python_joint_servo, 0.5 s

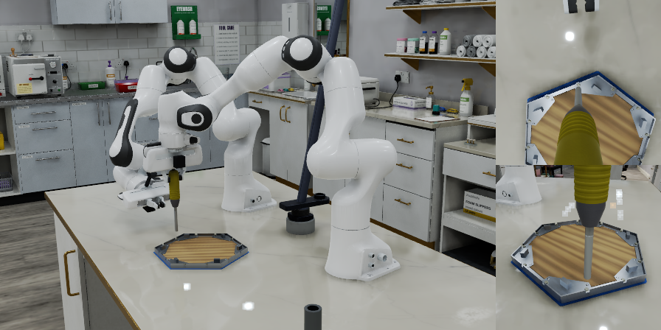R joints -57 37 47 141 49 60 26, 434 -233 100, -20 94 -26, 98 21 0, 9. L joints -72 -26 121 116 30 52 -50, 421 -111 224, 1 -3 -100, -99 -13 0, 34. Camera 1062 1658 707, -45 -86 -23, -89 46 -2
right.servo_j([-0.991, 0.638, 0.816, 2.468, 0.856, 1.050, 0.452])
right.gripper.move(0.009)
left.servo_j([-1.259, -0.455, 2.105, 2.030, 0.530, 0.906, -0.877])
left.gripper.move(0.034)

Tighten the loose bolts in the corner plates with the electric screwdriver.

right.gripper.move(0.010)
left.servo_j([-1.139, -0.405, 2.045, 2.103, 0.502, 0.873, -0.763])
left.gripper.move(0.027)
